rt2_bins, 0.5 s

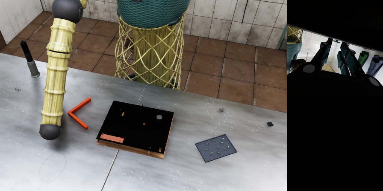R 695 -243 789, -83 -50 -26, 52 -86 0, 27. Base. Camera 1392 455 1762, -65 -23 -73, -33 94 0

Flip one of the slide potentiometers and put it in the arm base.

0 128 129 129 128 128 128 255 128 128 128
